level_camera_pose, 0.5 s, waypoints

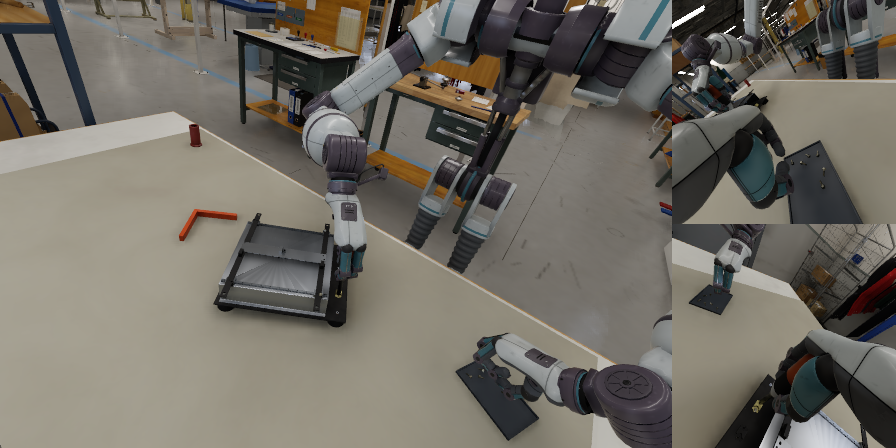R 95 515 520, -1 100 0, 12 0 -99, 22, tips 21 34 153, 34 77 154, 10 74 154. L 413 595 327, -9 99 13, 53 16 -83, 1, tips 24 -43 133, 27 -75 135, 8 -54 93. Base. Camera 652, 9 60 79, 99 -15 0
R524629380499600500512500401022t500500500i500500500m500500500 L603649332491599513553516417001t500500500i500500500m500500500 B500500500

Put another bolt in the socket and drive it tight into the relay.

R524629380499600500512500401007t505524493i497484494m500496499 L603649332491599513553516417002
